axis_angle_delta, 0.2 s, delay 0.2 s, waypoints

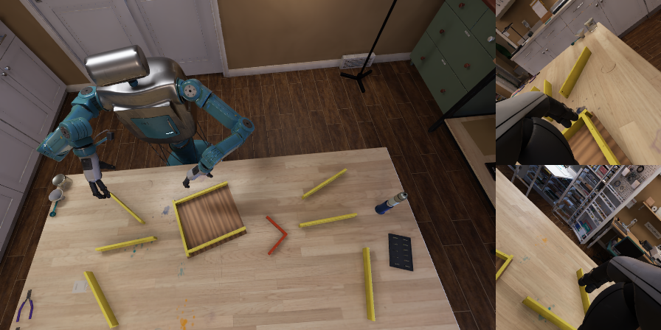R 543 -56 384, 0 0 -100, 100 0 0, 96, tips 15 -12 123, 21 106 124, 4 106 125. L 468 232 158, 0 0 -100, -28 96 0, 96, tips 15 12 123, 21 -106 124, 4 -106 125. Base. Camera 921 496 1157, -46 -2 -89, 7 100 -6

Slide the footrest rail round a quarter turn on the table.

right position: 0.0 0.0 0.0
left position: 1.2 -2.1 -3.5; rotation: 0.00 0.00 -1.00 15.6
base: 0.0 0.0 0.0
